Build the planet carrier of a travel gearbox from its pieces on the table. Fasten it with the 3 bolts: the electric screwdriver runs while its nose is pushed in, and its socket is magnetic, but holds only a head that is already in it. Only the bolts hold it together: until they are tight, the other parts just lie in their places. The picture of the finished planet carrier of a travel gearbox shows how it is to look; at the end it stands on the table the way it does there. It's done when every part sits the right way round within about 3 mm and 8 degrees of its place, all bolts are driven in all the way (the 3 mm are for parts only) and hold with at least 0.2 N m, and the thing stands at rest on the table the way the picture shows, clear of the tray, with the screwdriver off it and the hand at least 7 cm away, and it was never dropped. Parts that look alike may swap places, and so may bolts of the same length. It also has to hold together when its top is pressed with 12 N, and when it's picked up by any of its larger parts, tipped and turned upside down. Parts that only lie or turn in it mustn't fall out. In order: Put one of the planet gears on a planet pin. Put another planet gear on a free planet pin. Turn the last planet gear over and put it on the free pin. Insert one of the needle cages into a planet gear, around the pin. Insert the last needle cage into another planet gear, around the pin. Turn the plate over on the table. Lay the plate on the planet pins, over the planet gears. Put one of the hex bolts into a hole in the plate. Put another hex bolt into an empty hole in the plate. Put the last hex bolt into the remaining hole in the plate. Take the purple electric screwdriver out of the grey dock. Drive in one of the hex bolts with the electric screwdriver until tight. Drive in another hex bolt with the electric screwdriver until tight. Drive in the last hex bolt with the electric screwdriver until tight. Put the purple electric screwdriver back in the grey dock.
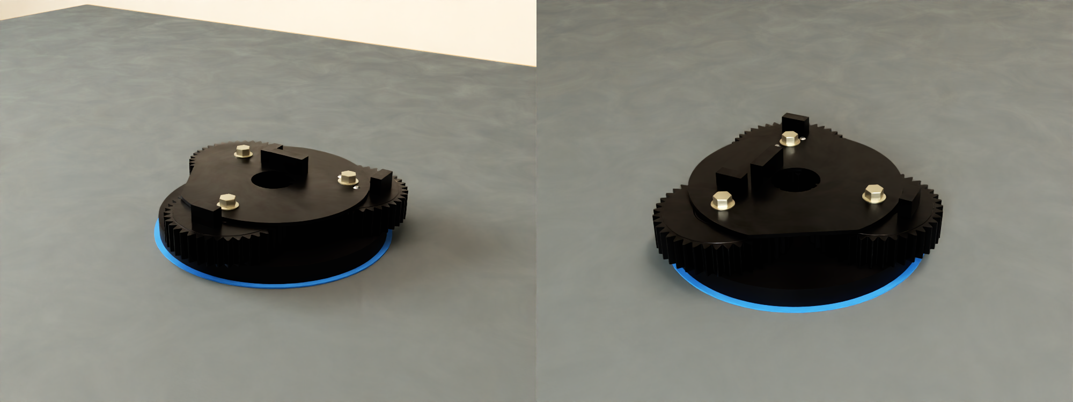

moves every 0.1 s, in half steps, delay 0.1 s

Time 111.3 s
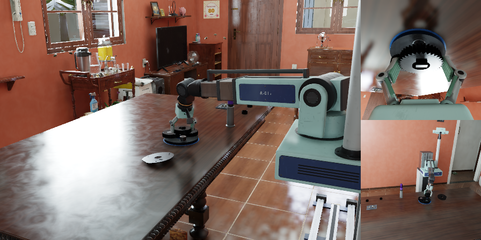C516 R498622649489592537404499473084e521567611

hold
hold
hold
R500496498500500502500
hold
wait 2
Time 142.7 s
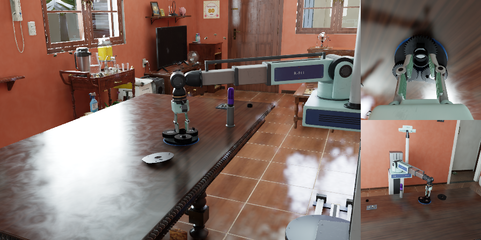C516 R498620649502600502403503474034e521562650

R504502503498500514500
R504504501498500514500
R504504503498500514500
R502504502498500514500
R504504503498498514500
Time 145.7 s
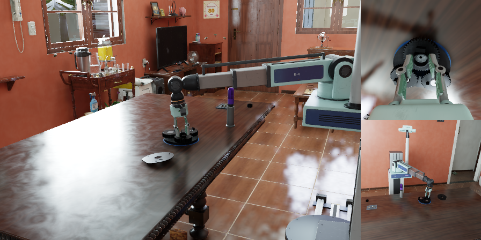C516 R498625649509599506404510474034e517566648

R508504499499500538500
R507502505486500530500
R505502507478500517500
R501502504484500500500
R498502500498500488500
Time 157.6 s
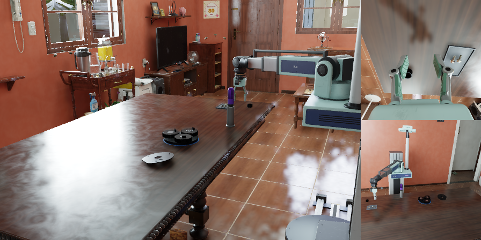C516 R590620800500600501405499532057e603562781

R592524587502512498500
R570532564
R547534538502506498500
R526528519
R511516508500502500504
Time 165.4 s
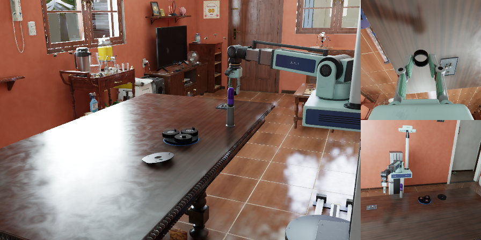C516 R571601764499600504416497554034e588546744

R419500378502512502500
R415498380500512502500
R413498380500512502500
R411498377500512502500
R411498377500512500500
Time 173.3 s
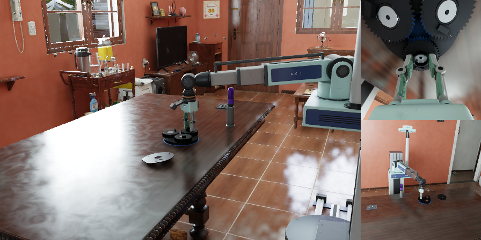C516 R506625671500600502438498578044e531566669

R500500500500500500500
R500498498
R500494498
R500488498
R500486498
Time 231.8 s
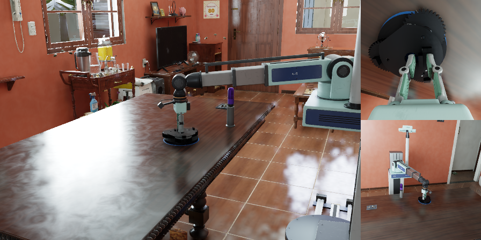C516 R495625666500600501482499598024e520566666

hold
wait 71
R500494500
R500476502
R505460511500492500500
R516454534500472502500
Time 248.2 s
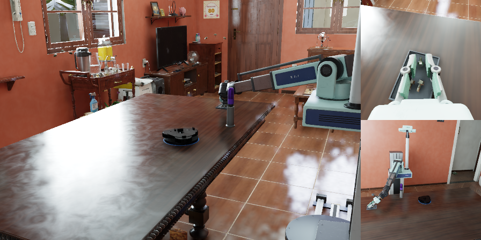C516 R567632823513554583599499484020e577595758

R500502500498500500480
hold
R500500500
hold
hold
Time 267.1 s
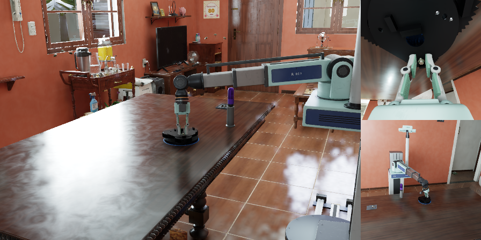C516 R497624651502595470600499504020e522567667

R506426515502508500504
R514418532504520501500
R524420551506532499500
R534430577510548497500
R541446600512562498500
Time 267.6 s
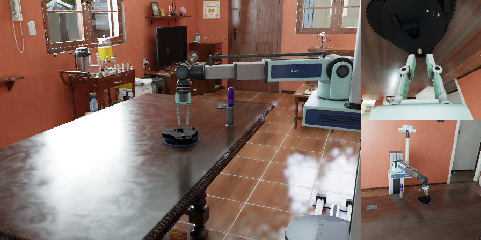C516 R500611656499596472600499493024e527554671

R549464619515574496500
R553478632517582494500
R559492637517588492500
R561502637517590490500
R562506639516590488500
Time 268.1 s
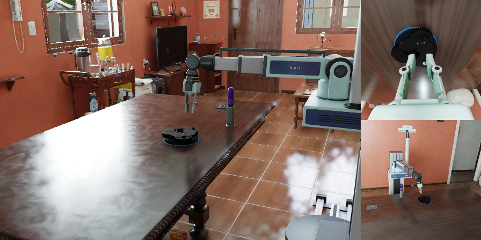C516 R510605682491598485581499441024e541549685

R560506641514588486504
R558504641512588483500
R559502637510588483500
R559500633509590481500
R560498631507590481500
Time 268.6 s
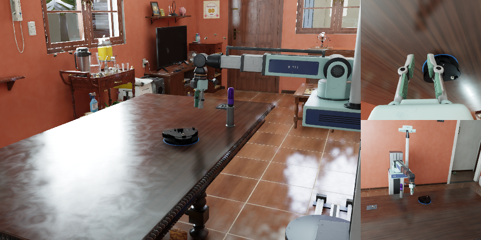C516 R521605706495600496540499408028e548549701

R561498633505590480500
R561498633503590480500
R563498635499588480500
R561496635497588479504
R561498635494588481500
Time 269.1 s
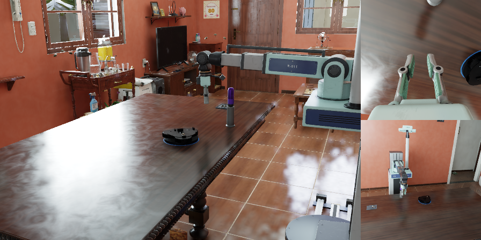C516 R532605732506600498482499402028e551549723

R561502637492590481500
R561504637492590483500
R559504639490588483500
R557500638488588484500
R559498639486588486500
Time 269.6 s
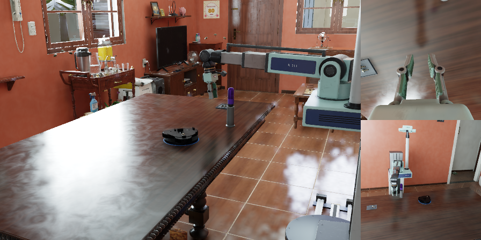C516 R545605760513598485426499433032e556550753

R559496639483588490500
R559498635483588492500
R559498635483590494500
R557500635482590496504
R559500635480588497500
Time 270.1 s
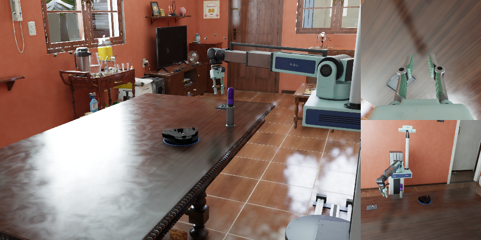C516 R556605786504595469401499485032e568551785

R559502633480588499500
R556512628473584505500
R551526622469582508500
R543550606458572515500
R537572586451560522500
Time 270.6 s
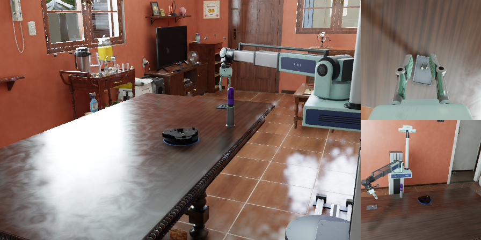C516 R565607807483589457406499535036e588558813

R526590560446542529500
R517600539445528535503
R507594521451516532500
R500578512460508527497
R499552504473502519500
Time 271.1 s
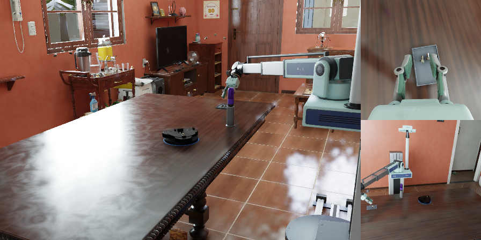C516 R569624817456565438418500557039e603586832

R500530502
R502512500493500505500
R500504500
hold
hold
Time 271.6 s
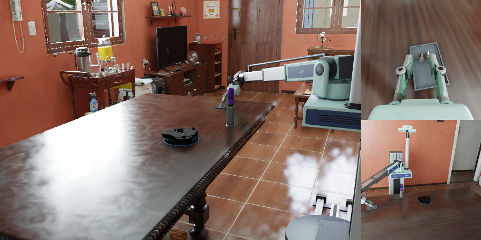C516 R569629817452556432418500558034e605592834

hold
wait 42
R500500500500500500490
R500502500
R498506500500500500486
R496510499
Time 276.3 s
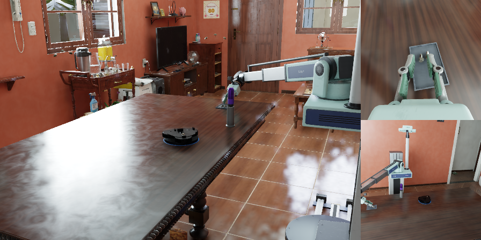C516 R569629817452556432418500558021e604592834

R496512499
R496512497
R498514498
R499512496
R497512494
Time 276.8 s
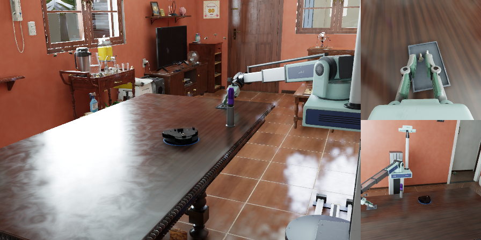C516 R568632817452556432418500558020e604595834

R495508491
R493506489
R493504489
R493504489
R495502491
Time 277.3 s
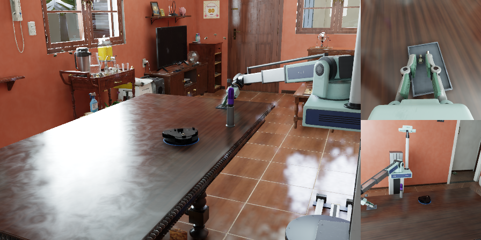C516 R567633815452556432418500558020e603596832

hold
R498500498
hold
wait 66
R500500500500500500480
hold
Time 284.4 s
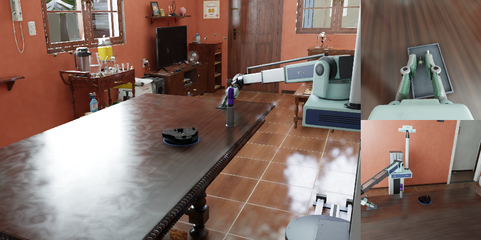C516 R567633815452556432418500558020e603596831

hold
hold
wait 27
R500490500
R498470500
R493450491
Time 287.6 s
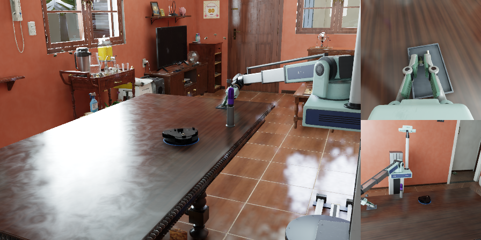C516 R567632815452556432418500558013e603595831

R486434472504502499500
R474434448507504495500
R460444422511508491500
R446460402513510490500
R438476389516512488500
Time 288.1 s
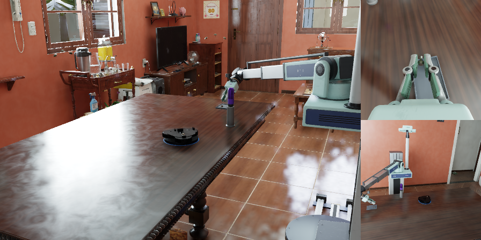C516 R561621805452561437420500560013e598582820

R433488380516512488500
R429490376518512486500
R428492374518512486500
R426492371518512484500
R426496371518512484500
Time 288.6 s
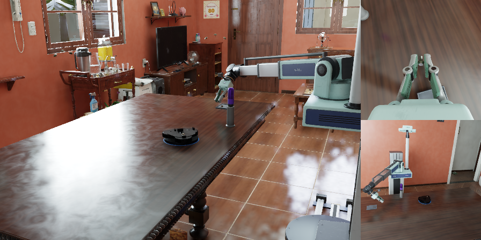C516 R549619784453571447425499566013e587575791

R430500372516512484500
R432498372516514486500
R433496368516514486500
R431494368516514484500
R431496368516512484500
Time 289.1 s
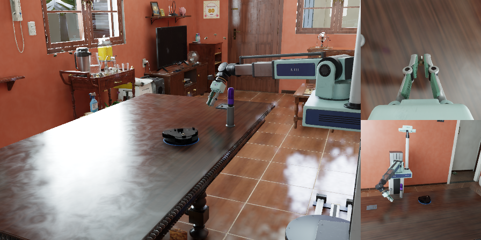C516 R536618760457581459430499572013e575569762

R430498372516512484500
R432496374516512484500
R433494376514512484500
R431494378514512482500
R429494378514512482500
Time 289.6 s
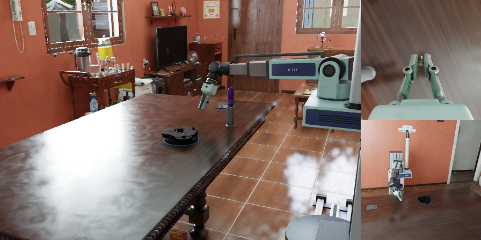C516 R523617735464589472436499577013e562564735

R426494375514512482500
R424494373514512482500
R422494371513512481500
R424494371513512481500
R426496371513512481500
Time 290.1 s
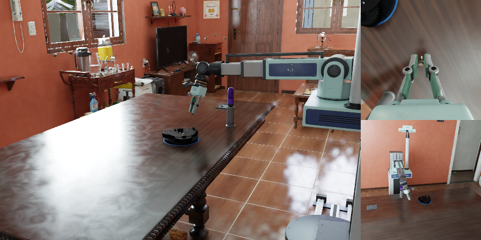C516 R509616712473595483442499582013e545561710

R430496370513512481500
R430498370513512481500
R428498372511512481500
R424500375511512481500
R425502379511512481500
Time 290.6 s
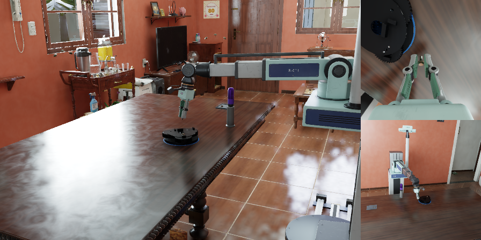C516 R495616687484598493449498586013e527558685

R433508382509512481500
R447514398508510485500
R463524425506508489500
R478524455
R489518476501502496500
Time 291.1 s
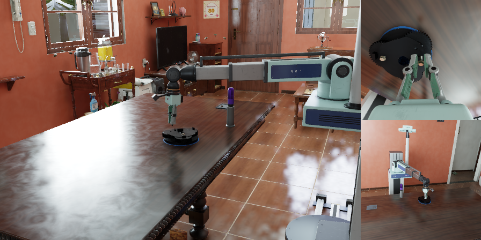C516 R483618667495600500455498589013e512560667

R495510491
hold
hold
hold
hold
hold
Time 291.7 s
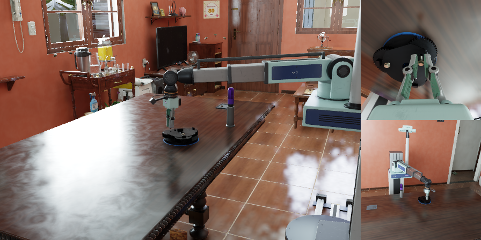C516 R483620666496600499455499589013e511561666

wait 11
R498504500
R498508500
R498514498
R498516498
R500514498
R500512500
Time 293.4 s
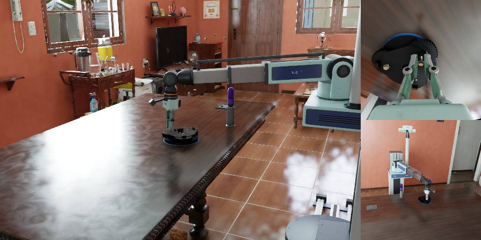C516 R483622666496600499455499589013e510563666

R502508500
hold
R504504503502500498500
R504506501503500496500
R502506500505500491500
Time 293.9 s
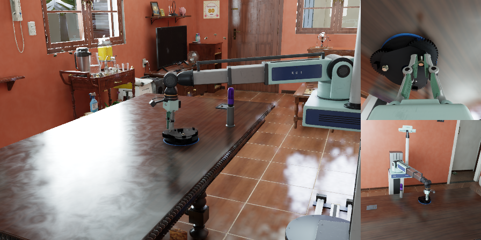C516 R483623666496600500455498589013e511564666

R498504498509500481500
R494504497514500472500
R492504497517500464500
R492506497519500462500
R492508497517500466500
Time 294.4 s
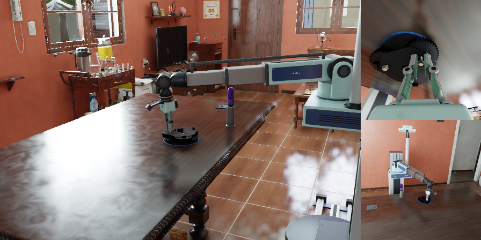C516 R482624665516598510455498589013e500565661

R492508497514500470500
R494506497509500479500
hold
hold
hold
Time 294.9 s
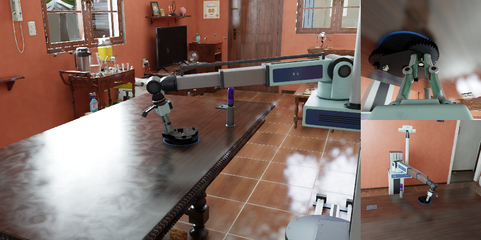C516 R481625665527595514455499589013e491568658

R500500500
hold
R500500500500500500514
R500500500500500500506
hold
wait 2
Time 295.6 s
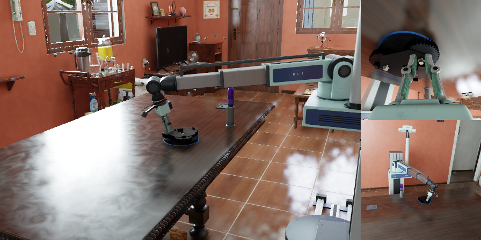C516 R481625665527595514455499589020e491568658

hold
hold
hold
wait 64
R500486500
R502468502500500500504
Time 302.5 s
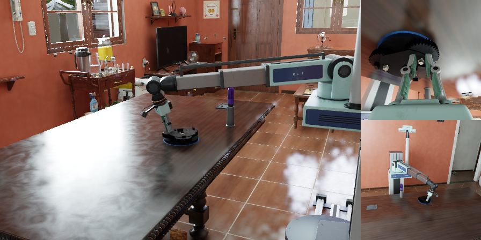C516 R481624665527595514455499589020e491568658

R514454520497498506500
R528452546495496509500
R543462574492494517500
R548472595489492521500
R554488612487490524500
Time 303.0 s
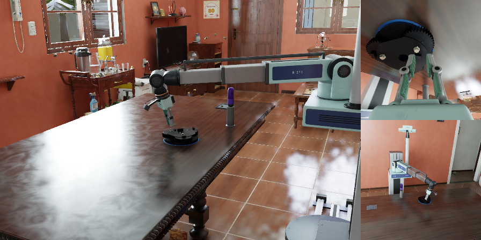C516 R485617672521597512453499588024e500560667

R558500625486488526500
R562508631484488526500
R566510632484488528500
R566510630484488528500
R568508626484488528505
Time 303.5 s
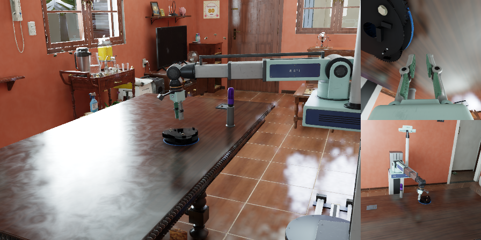C516 R497617698502600502446500584024e521559692

R570506626484488526500
R574506629482488526500
R574506629482488526496
R572506626482488526500
R570502626482488526500
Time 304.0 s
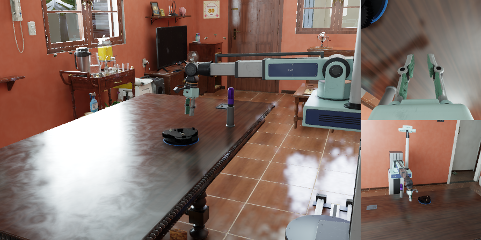C516 R510619720487599491440500580029e542561718

R568500626482488526500
R568500626481488526500
R568502626481488524503
R568504628479490523500
R570508630479490523504
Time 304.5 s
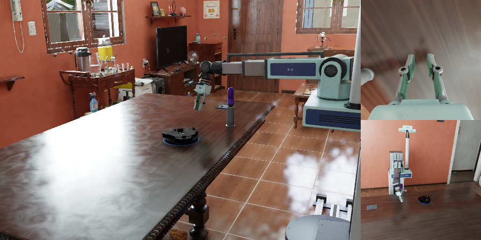C516 R523619744473593477434499575026e560565746

R571506632479490523500
R571504632479488523500
R571502632479488523500
R572500630479488523505
R570500628477488521500
